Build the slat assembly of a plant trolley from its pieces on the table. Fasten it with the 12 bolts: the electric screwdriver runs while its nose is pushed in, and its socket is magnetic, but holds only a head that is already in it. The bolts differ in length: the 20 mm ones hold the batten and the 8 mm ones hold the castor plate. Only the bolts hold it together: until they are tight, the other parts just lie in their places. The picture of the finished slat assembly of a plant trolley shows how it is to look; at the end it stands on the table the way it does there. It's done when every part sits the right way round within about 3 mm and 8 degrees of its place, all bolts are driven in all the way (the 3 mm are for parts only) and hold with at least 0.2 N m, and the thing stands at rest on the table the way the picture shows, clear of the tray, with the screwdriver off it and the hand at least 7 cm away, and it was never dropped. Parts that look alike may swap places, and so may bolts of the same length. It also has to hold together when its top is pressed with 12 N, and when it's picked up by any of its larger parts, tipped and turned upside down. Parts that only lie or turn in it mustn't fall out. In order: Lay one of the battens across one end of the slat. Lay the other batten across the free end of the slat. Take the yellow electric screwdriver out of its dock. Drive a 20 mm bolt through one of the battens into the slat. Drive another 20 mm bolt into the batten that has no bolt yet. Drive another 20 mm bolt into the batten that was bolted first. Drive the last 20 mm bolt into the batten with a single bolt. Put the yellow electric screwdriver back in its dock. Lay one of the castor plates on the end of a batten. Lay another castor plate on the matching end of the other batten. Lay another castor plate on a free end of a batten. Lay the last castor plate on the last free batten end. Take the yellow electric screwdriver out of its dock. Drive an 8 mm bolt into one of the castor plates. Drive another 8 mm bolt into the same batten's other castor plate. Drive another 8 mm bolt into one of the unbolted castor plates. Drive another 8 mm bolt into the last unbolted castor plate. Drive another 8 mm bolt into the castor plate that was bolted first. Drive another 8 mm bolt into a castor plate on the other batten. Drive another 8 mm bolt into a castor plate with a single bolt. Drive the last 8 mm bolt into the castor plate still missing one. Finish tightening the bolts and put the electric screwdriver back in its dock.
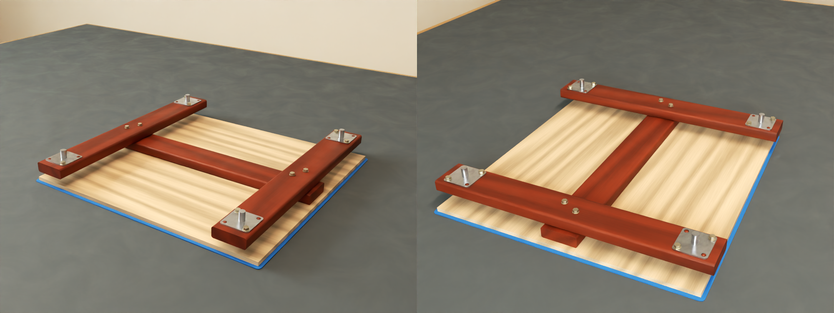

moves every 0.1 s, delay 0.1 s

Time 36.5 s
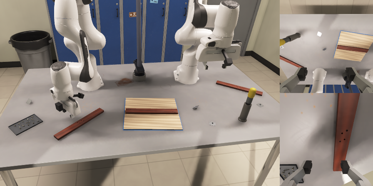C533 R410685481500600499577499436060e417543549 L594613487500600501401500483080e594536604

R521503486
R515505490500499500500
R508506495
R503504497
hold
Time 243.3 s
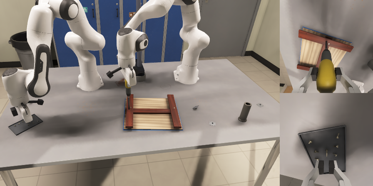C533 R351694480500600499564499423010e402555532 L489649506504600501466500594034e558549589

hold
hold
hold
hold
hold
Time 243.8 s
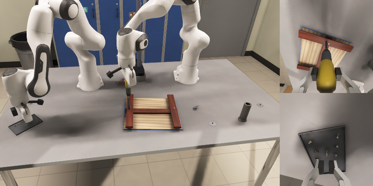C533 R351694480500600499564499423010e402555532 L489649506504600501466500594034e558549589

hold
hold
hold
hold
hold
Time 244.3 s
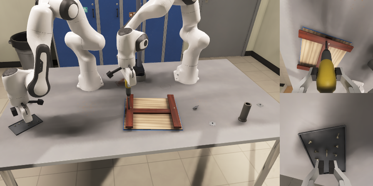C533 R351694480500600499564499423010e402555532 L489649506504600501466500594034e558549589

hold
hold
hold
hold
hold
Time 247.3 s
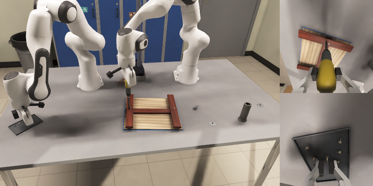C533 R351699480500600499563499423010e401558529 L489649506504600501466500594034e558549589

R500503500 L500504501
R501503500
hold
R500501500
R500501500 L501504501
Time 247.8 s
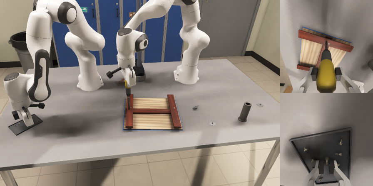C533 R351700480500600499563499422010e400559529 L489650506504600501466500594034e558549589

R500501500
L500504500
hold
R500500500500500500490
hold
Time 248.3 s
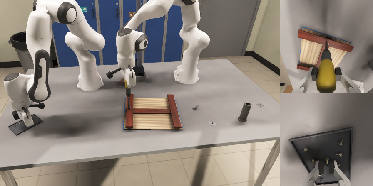C533 R351700480500600499563499422010e400559528 L489650506504600502466500594034e558549588

hold
hold
hold
hold
hold
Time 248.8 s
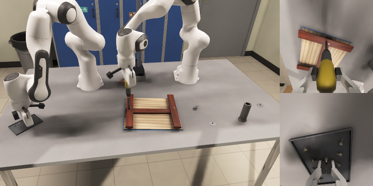C533 R351700480500600499563499422001e400559528 L489650506504600502466500594034e558549588

hold
hold
L501504501
hold
hold
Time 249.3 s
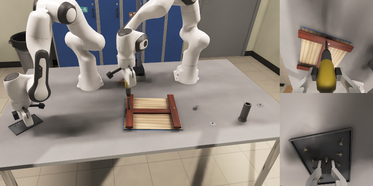C533 R351700480500600499563499422001e400559528 L489650506504600502466500594034e558549588

L500504501
hold
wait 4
L500505501
hold
hold
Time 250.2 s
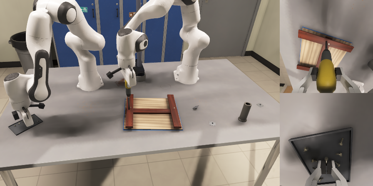C533 R351700480500600499563499422002e400559528 L489650506504600502466500594034e558549588

hold
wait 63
R500497500 L501502501
R500493500 L500499500
R503486499501500499500 L500497500
R508482499502501497500 L500497500
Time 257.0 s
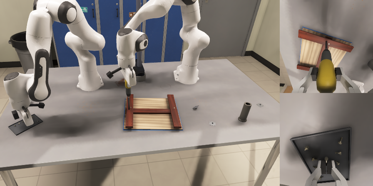C533 R351698480500600499563499422002e401557530 L489649506504600502466500594034e558549588

R519480497504501493500 L500495500
R531482496506501489500 L500493500
R540484495508502486500 L501489499
R546486494510502483500 L502487498
R549487493511502482500 L504477493
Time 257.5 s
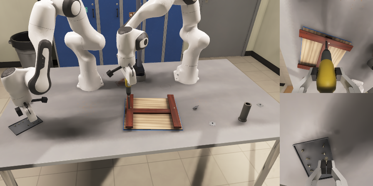C533 R366689478518598509560496420002e405552536 L489646506504600502466500594034e560548589

R550486492511502482500 L506467488
R550486492511502481500 L509458481
R549486493511502481500 L512456478
R549487493511502481500 L513456477
R548486493511502482500 L512459478
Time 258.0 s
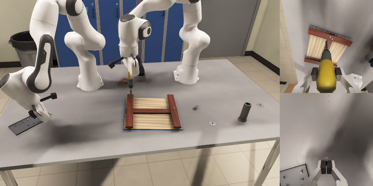C533 R392682475547584526556494417002e407553534 L494628498504600502466500594034e565546588

R549487493512502482500 L509468483
R548486493512502482500 L507479489
R549486493512501481500 L503490495
R549485492511502481500
R548486492511502482500
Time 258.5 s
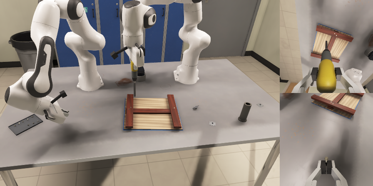C533 R415675472569562538552495415002e408556530 L497616491504600502466500594034e566546587

R547486493512501482500
R548486493512501482500
R549486493512502482500
R545487493511502483500
R540489493510501484500
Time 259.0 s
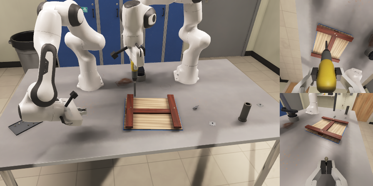C533 R441667468584529547549497413002e408564522 L497616491504600502466500594034e566546587

R530491494508501488500
R520494496506501492500 L500499500
R510497498503501496500
hold
hold
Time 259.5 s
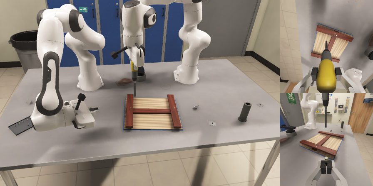C533 R455663466587507548549500413002e409570517 L497616491504600502466500594034e566546587

hold
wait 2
R501500501
R507501504
R515501508e509496502
R526501515
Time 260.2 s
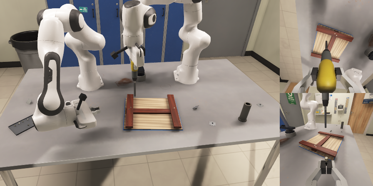C533 R457664467587507548548500412002e409569518 L497616491504600502466500594034e566546587

R535502520
R543503524
R545503525
R546502525
R545502524
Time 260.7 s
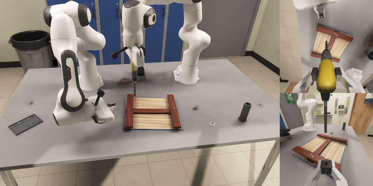C533 R479665480587507548548500412002e419564521 L497616491504600502466500594034e566546587

R544503524
R539503522
R529502517
R518501510
R508501504
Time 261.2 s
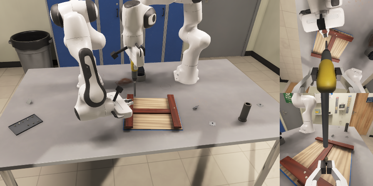C533 R497666490587507548548500412002e425562524 L497616491504600502466500594034e566546587

hold
hold
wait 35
L499500499
L497501498
L496503497
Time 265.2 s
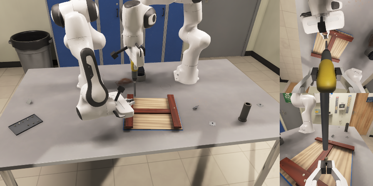C533 R497666491587507548548500412002e425562524 L497616491504600502466500594034e565546587

L495504497e492504499
L496504497
R500499500 L498504498
L500504499
L500505500
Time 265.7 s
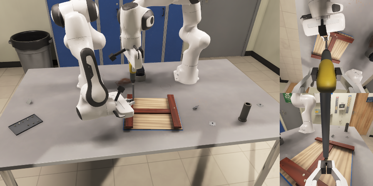C533 R497666491587507548548500412002e425561524 L495618490504600502466500594034e563547586

L500504501
L501505500
L501507500
L501509500
L501509501
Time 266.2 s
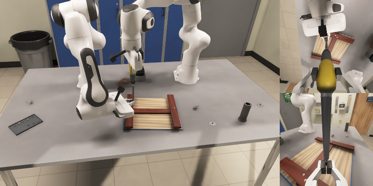C533 R497667491587508548548500412002e426562524 L496620490503600502466499594034e563548586

hold
hold
hold
L500503500
L500500500
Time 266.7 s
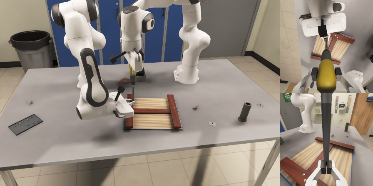C533 R497667491587507548548500412002e426561524 L496621490503600502466500594034e563548586

L500498500
L500499501
hold
hold
hold
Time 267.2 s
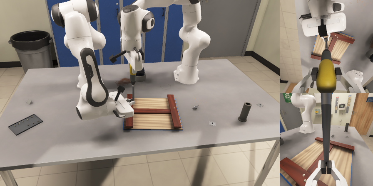C533 R497666491587507548548500412002e425561524 L496620490503600501466500594034e563547586

hold
hold
hold
hold
hold
L500500500
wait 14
R500500500500500500514 L500499500
R500500500500500500508 L500498500
hold
hold
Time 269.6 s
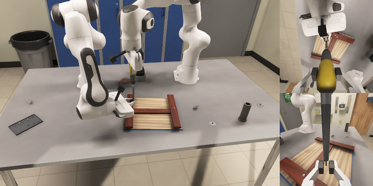C533 R497666491587507548548500412010e425561524 L496620490504600502466500594034e563547586

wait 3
R498500498 L500497500
R494500496500500500535 L500493500
R486500493 L504491501
R479499490 L510491503
R471499490499500501500 L520496506
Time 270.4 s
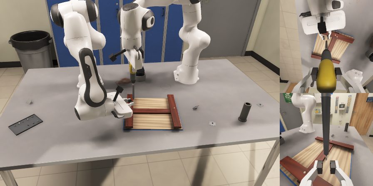C533 R493666489587507548548500412029e423562523 L497617490504600502466500594034e565546587

R465500496497500504500 L529502509
R458501503496500506500 L538509512
R454502508495500509500 L542512513
R451504512495499510500 L543514513
R450504514494499510500 L542515513
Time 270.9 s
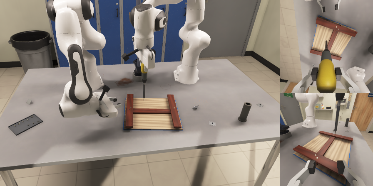C533 R472667489586519547548499412045e418555530 L514621496503600501466500594034e579540594

R449505516494499511500 L543516512
R449504516494499511500 L543515513
R448504515494499511500 L543515513
R448504515494499511500 L543514513
R448503515494499511500 L542515512
